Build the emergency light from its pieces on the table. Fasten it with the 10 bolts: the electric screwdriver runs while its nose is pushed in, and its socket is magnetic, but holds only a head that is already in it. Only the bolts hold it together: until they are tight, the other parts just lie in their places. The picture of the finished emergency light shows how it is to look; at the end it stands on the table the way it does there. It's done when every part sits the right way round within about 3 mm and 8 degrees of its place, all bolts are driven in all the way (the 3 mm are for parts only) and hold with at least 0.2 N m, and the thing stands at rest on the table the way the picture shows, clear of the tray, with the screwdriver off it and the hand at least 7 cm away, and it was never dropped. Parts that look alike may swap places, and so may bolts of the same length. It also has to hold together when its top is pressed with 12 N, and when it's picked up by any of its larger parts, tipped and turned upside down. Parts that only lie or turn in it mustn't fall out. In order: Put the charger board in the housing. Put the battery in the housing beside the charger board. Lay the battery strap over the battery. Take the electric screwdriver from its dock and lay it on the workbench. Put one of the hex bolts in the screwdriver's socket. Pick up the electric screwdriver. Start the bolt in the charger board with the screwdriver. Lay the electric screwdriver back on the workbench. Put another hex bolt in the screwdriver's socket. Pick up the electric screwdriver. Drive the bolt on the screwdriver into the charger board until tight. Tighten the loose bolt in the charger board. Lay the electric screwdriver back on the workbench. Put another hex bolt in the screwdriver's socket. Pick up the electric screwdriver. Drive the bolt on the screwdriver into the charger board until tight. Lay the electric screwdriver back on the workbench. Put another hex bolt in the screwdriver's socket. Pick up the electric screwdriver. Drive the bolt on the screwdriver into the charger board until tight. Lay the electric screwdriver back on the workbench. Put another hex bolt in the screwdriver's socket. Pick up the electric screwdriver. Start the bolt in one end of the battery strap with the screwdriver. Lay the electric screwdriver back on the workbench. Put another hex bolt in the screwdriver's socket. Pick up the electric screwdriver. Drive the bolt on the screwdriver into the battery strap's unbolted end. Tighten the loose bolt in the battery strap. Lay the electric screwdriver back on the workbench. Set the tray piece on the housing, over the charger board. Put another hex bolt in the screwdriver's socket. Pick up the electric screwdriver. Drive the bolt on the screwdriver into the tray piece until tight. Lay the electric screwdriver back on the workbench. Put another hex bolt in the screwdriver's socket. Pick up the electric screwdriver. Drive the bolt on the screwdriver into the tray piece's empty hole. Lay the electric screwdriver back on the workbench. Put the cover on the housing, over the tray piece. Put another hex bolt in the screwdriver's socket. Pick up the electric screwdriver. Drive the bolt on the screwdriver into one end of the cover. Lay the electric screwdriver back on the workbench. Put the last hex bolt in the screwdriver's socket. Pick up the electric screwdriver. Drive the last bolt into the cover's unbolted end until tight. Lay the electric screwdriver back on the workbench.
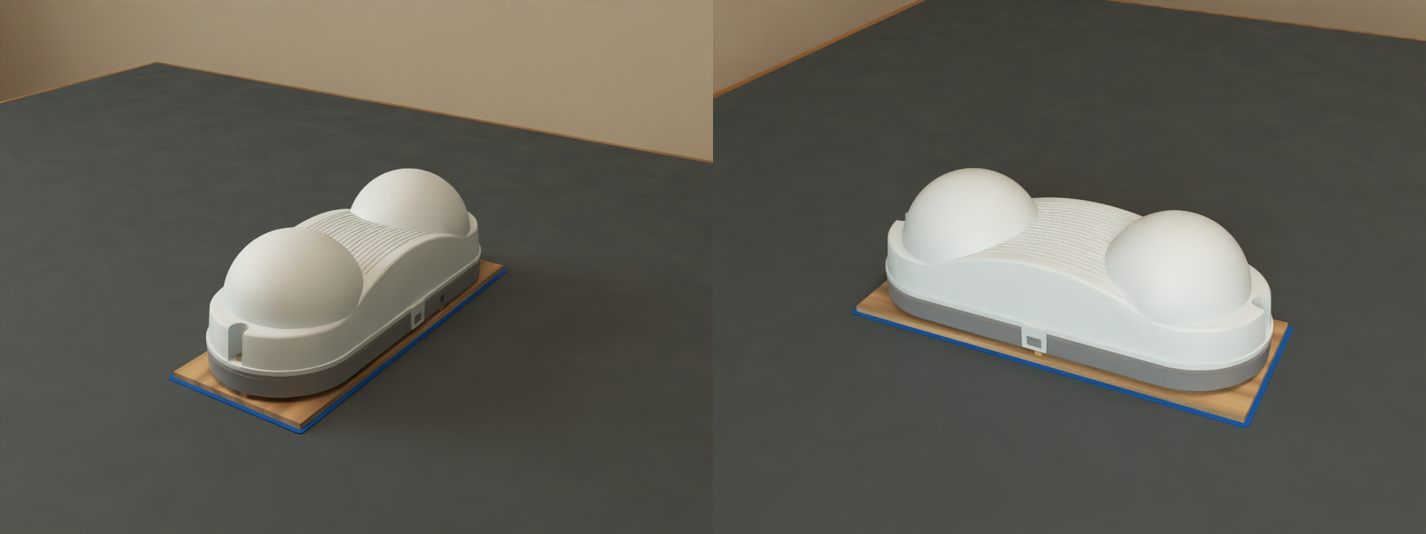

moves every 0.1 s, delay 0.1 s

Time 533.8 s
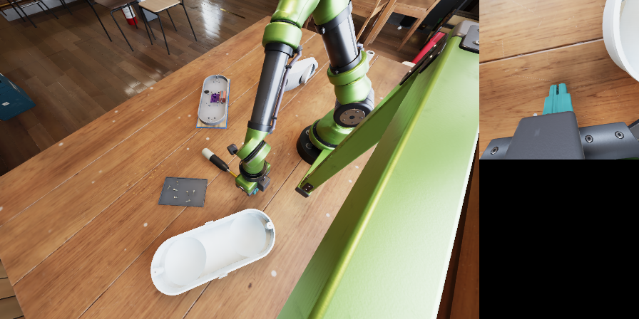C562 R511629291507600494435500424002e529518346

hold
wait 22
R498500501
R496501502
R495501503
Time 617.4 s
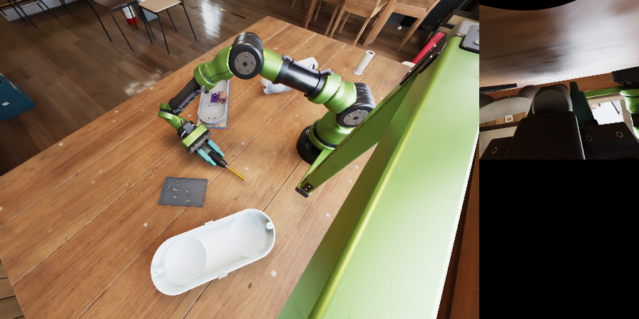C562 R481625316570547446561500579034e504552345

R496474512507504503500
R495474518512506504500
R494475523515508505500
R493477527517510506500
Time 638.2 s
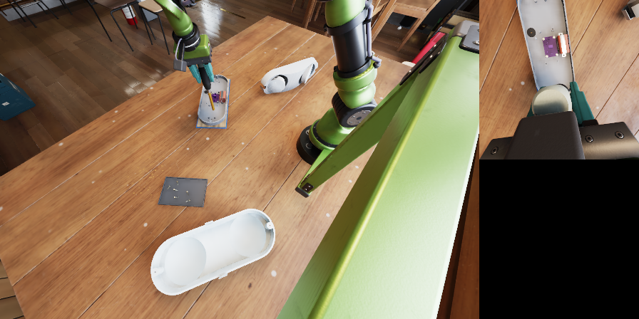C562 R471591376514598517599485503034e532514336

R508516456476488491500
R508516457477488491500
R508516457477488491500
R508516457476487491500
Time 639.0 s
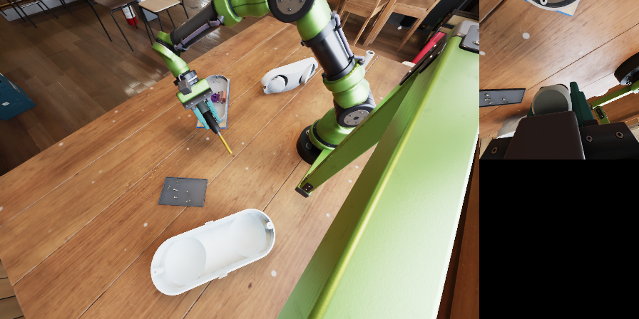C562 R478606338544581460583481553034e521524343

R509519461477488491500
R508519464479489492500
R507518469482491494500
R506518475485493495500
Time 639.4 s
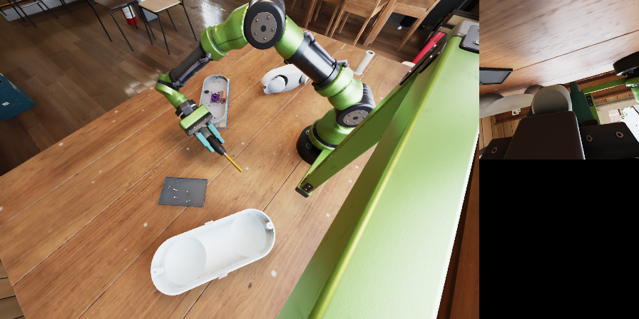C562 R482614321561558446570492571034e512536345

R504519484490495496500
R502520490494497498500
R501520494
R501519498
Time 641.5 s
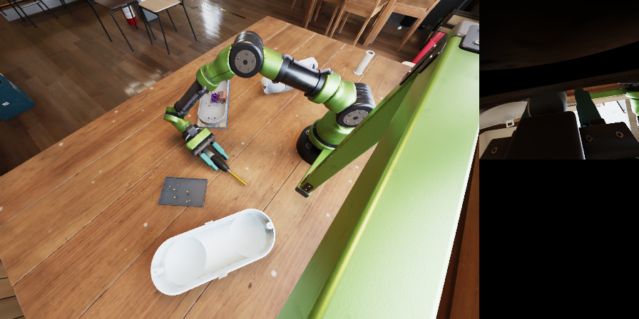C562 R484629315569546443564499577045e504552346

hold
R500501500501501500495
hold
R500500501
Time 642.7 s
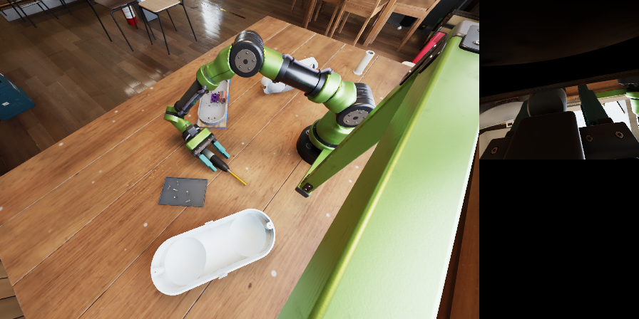C562 R484629315568546444564499577057e504552346

hold
hold
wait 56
R500500500500500500505
R498499502
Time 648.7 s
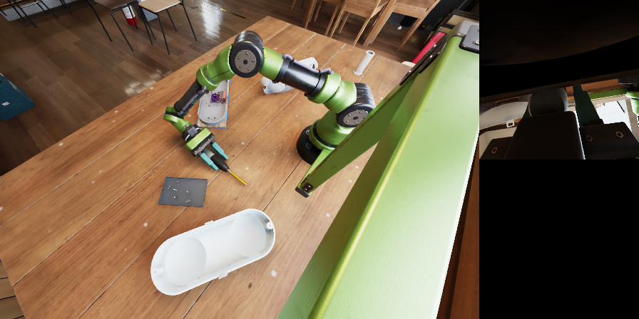C562 R484629315568546444564499577043e504552346

R496498504
R494496505
R492494506
R491493508
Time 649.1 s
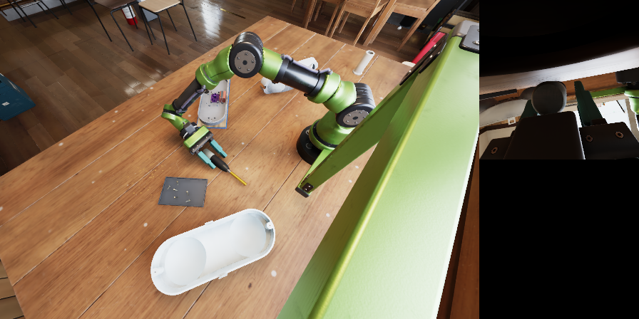C562 R482628316568546444564499577048e504553347

R490491508501498501500
R490487506502494503500
R492483503503489505500
R493479500504482508500
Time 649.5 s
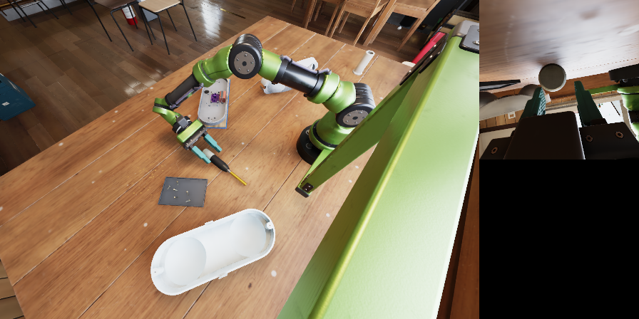C562 R477623320570550449559499581048e503554347

R493478497505476511461
R494480495506473513500
R493481494505472515500
R492483494503471516500
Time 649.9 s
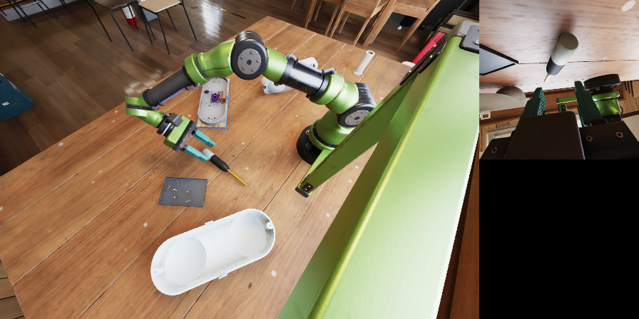C562 R475613318573566481526499597043e504549339

R491486493501470516500
R491488492499470515500
R490490491498471515500
R489492490496471515500
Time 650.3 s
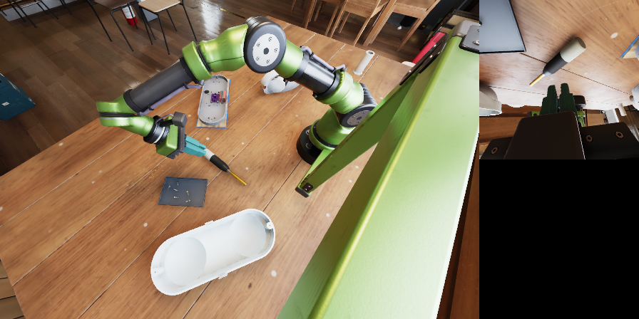C562 R470607315556582511480500598008e509539330

R489494489494471515500
R490496488492471514500
R490497488490471513500
R490499487489471512500
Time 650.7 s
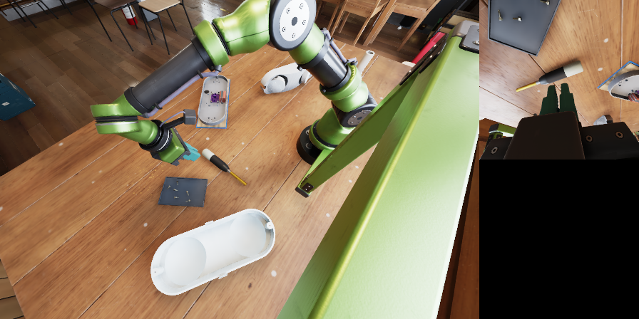C562 R466605310528593522439500579008e516529328

R490501485488471511500
R490503484487470509500
R491505485486470508500
R492507484485471506500
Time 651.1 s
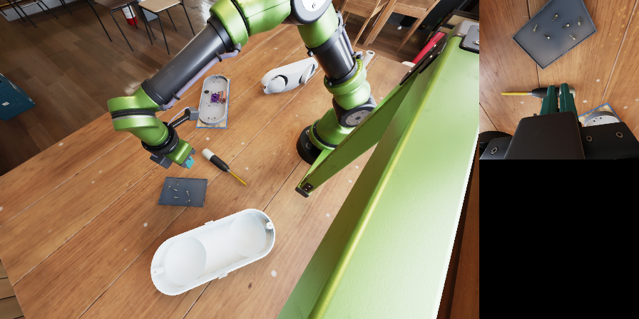C562 R461606303506599511410500544008e522523333

R492509484484471504500
R493511484484471502500
R494513484484471500500
R495515485484472499500
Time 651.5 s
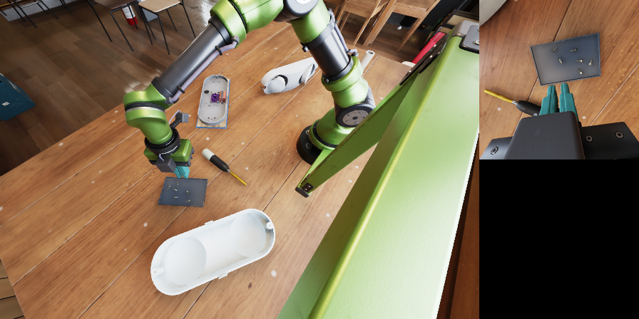C562 R458610296501599487400501500008e520524341

R496517486485473498500
R498517488488476497500
R498516491490481497500
R499512494493488498500
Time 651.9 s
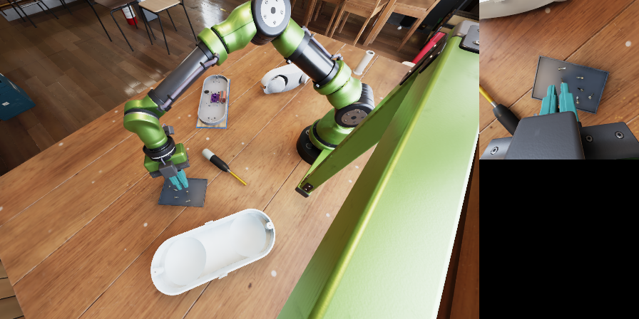C562 R457617290513594470407500462008e512536347

R500508497496493499500
hold
hold
hold
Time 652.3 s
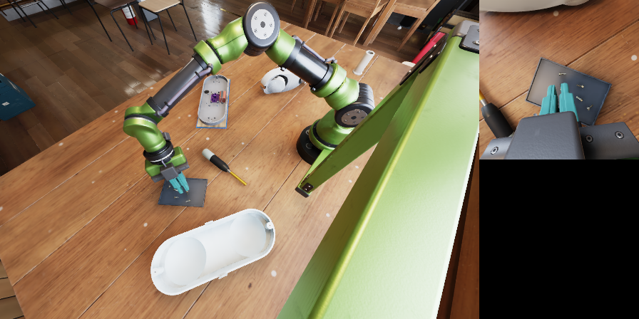C562 R457620289517592466411499454008e509542348

R500500500
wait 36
R500501499500500500505
R501505498
R502509497
R503514495
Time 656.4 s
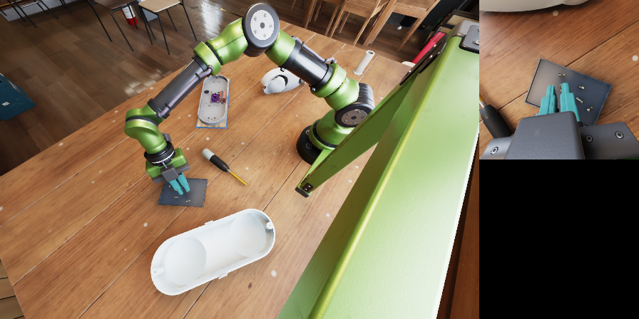C562 R457622288517592466411500454013e509542348

R502517494
R502516495
R502512496e496509500
R501508497
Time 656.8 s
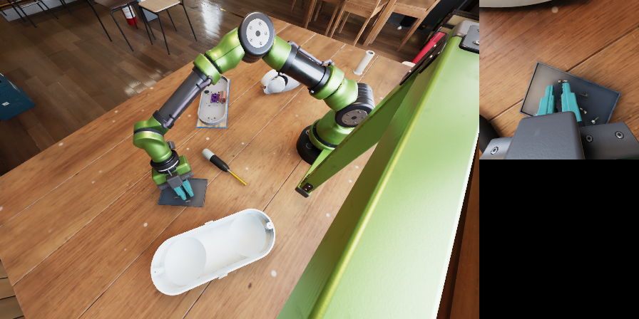C562 R458629286518592466411500454013e507545347

R501505498
R500502499501500499500
hold
R501501500500500500500
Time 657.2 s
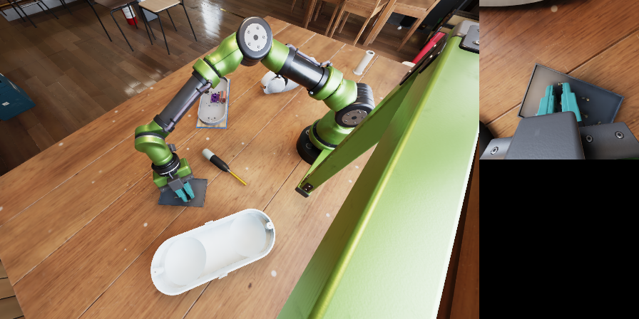C562 R458630285518593467411501454013e506547347

R501501500500500500496
hold
hold
hold
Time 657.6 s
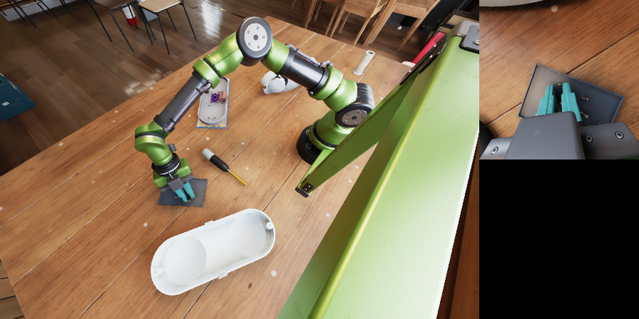C562 R458630285518593467411501454013e506547347

hold
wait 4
R500501500500500500503
R500501500500500500503
R500501500500500500503
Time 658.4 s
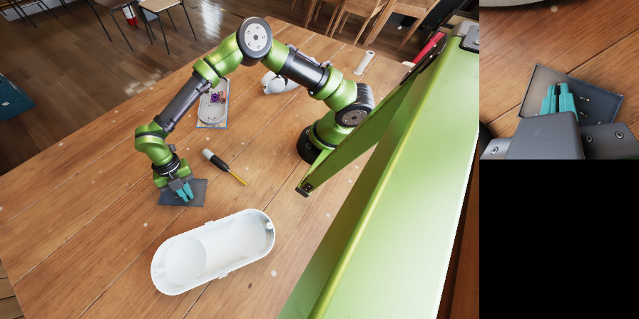C562 R458630285518593467411500454007e506547347

R500501500500500500503
R500501500500500500497
hold
hold
hold
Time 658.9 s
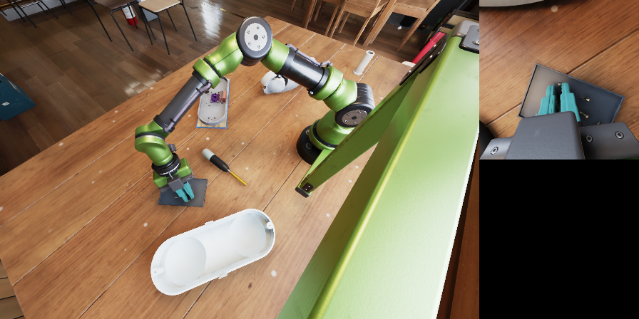C562 R458630285518593467411501454009e506547347

hold
R501501500500500500497
hold
hold
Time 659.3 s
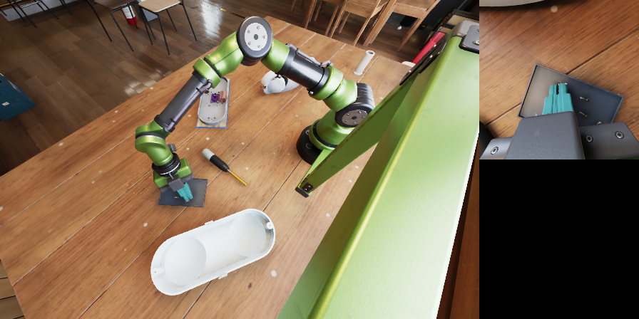C562 R458630285517593466411500454002e506547347

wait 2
R500501500500500499504
hold
R500501500500500500500
hold
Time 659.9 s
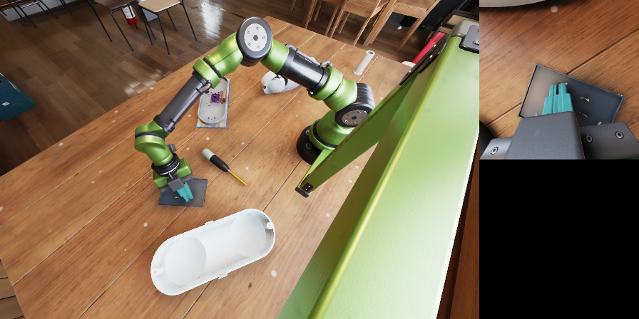C562 R458630285518592466411501454002e506547347

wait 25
R500500500500500500490
R500497500
R501492500
R502488501
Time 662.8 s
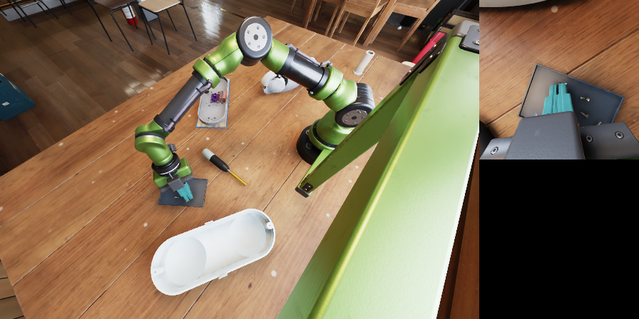C562 R458630285518592466411501454002e506547347

R507488501501498501500
R514488501502497501500
R523489502503495502500
R533491503504493503500
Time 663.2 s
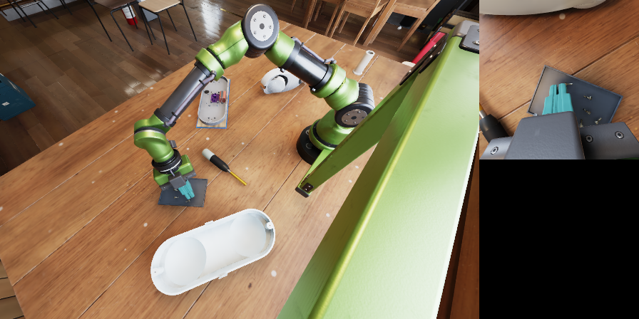C562 R462624286518593468412500452002e509542348

R541494504505491504500
R546496505506490504500
R548499505506490504500
R548503504506490505500
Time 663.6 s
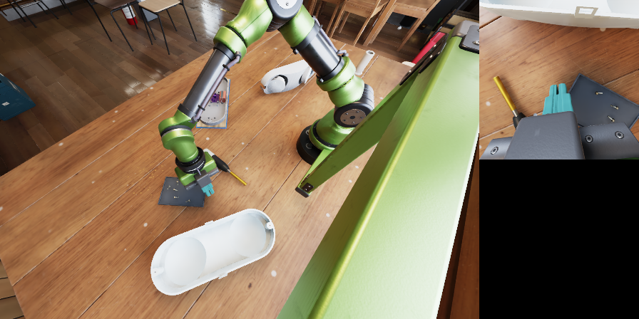C562 R479621287515596477419499441002e518529350

R547507504506490505500
R545509505506491504500
R539509504505492503500
R532509503504493502500
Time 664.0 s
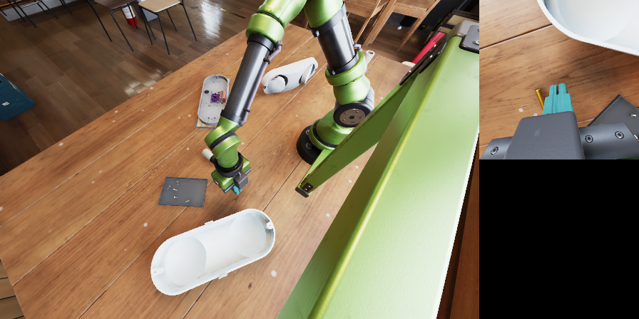C562 R500624289510599488429499430002e528519347

R523508503503495502500
R514506502502497501500
R507503501
hold
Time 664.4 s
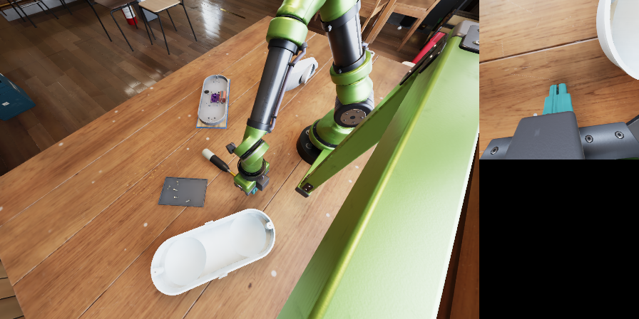C562 R511628291508599494435500424002e531515343

hold
R500500500
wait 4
R500500500500500501500
hold
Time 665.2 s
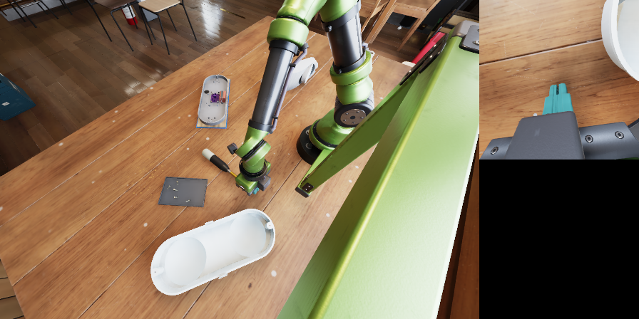C562 R511628291508599494435500424002e531515343

hold
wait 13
R499501500
R497502501
R496502501500499500500
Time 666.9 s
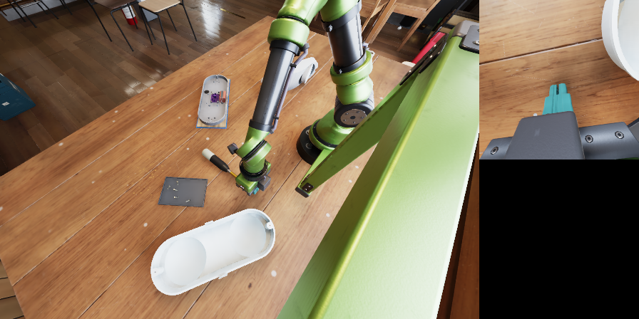C562 R511628291507600494435500424002e532515343

R496502502500499499500
R496502502499500498500
R497501502498500498500
R498500502497500497500
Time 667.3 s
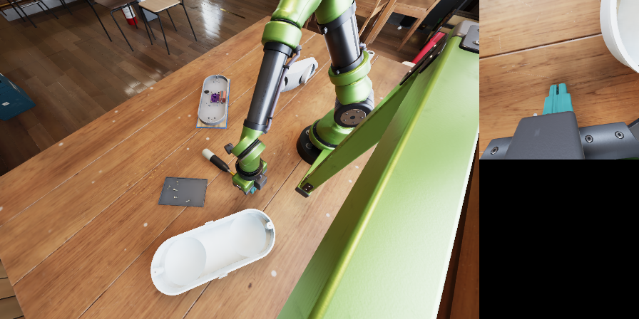C562 R509629292509599493435500424002e530517344

R499500501495500495500
R498500501494500493500
R499500501494500493500
R498500500495500494500
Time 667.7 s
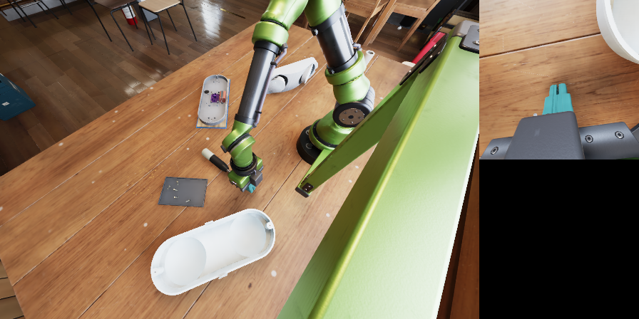C562 R508629292518597485435500424002e527520350

R497500499497500496500
R496500498499500498500
R496500498499500499500
R496501498
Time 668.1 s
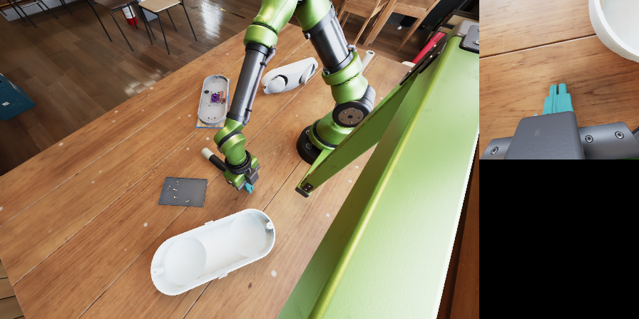C562 R507629291523595481436500423002e524524354

R496501499
R497500501500500499500
R499500503
R501500504
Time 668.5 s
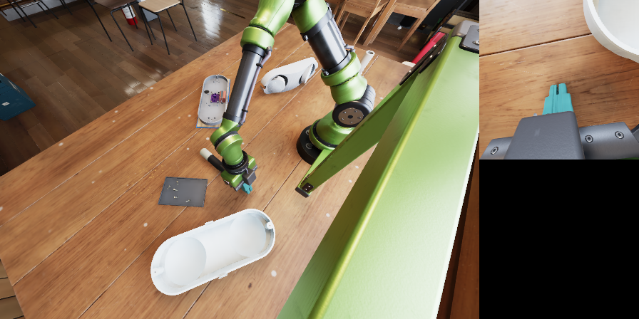C562 R506629291524595480436500423002e523525355

R502501505499501500500
R502501505
R502501505500500499500
R502500505
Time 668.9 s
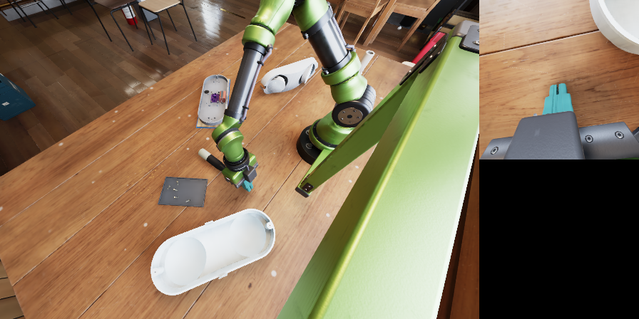C562 R507629293525595479435500424002e524525357

R501500504499500499500
R500499503498500498500
R499499502497500496500
R498498501496500495500
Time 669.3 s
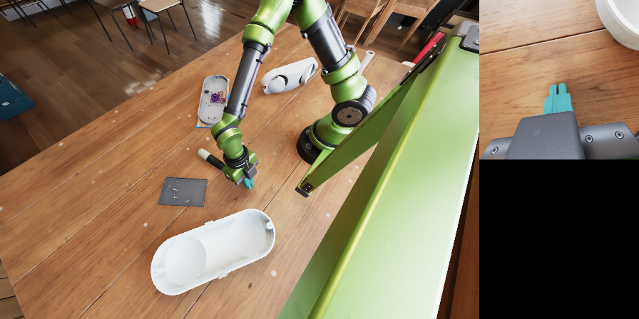C562 R508629295528593477435500424002e524526359

R498498501495500495500
R498498501495500495500
R498499501496500495500
R498499500497500496500
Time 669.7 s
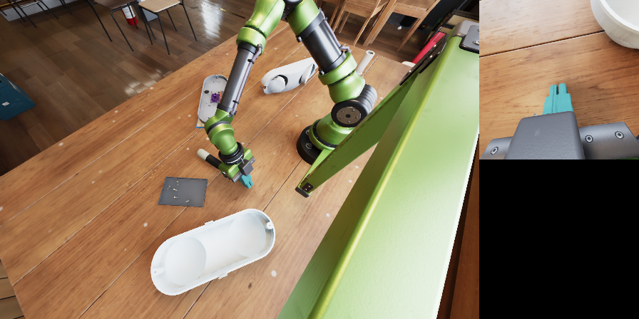C562 R507628295535589470435500424002e523530364

R499499500
R501499499499500499500
R502498498
R502499498
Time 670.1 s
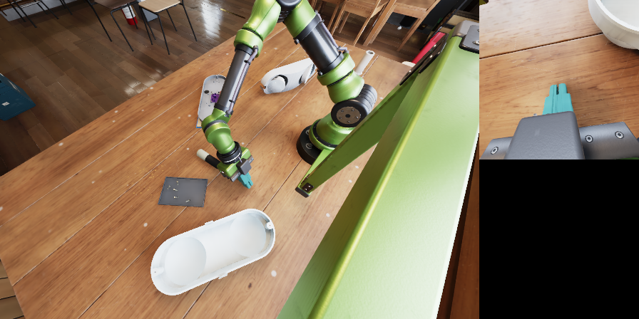C562 R507628295538587468435500424002e522533365

hold
hold
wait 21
R501500500502499502500
R501501499504498506500
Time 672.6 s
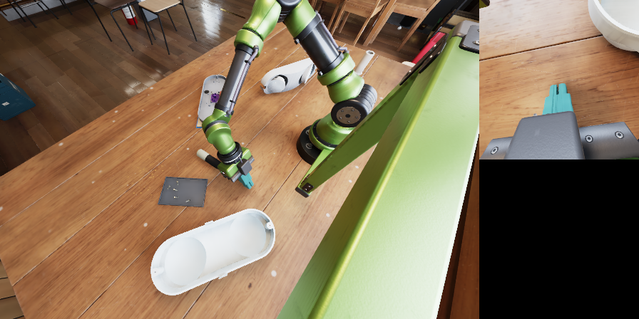C562 R508627294538587468435500424002e522533365

R502502499506498509500
R502502499508498511500
R501501499509497512500
R501501500509497512500
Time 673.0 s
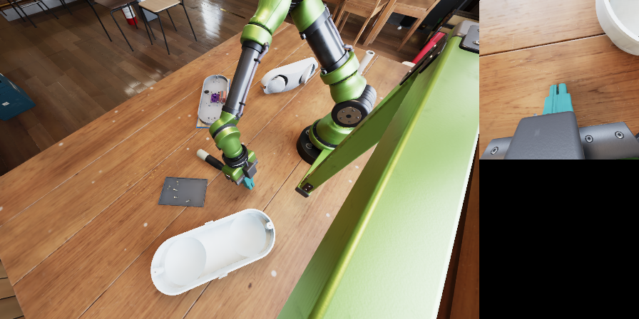C562 R508628294528593477438499422002e524526359

R502501500509497511500
R501501499508497510500
R501501499506498508500
R501501499504499505500
